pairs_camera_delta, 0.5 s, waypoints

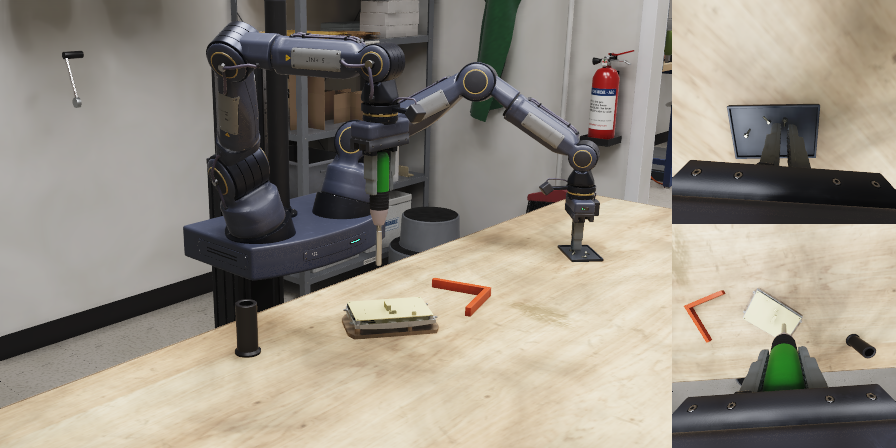R 80 -70 1502, 0 96 29, -69 21 -69, 35. L 595 50 2030, 0 96 28, 6 -28 96, 8. Base. Camera 644, 0 -96 -28

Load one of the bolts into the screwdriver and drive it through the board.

R: position x=+0 y=-1 z=+0 grip=-35 | L: position x=+0 y=+2 z=+1 rotation rx=-0.2 ry=-0.1 rz=+0.4 grip=+1 | base forward=+0 left=+1 turn_left=+0.0
